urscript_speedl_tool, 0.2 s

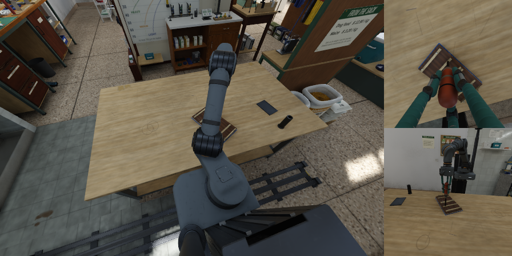R 157 630 670, -1 100 1, 79 0 62, 33. Base. Camera 805, 0 83 56, 100 0 0

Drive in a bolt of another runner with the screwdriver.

speedl(in_tool([0.001, -0.001, 0.002, 0.00, 0.00, 0.00]), a=5)
rq_move(255)
set_base([0.000, 0.000, 0.00])
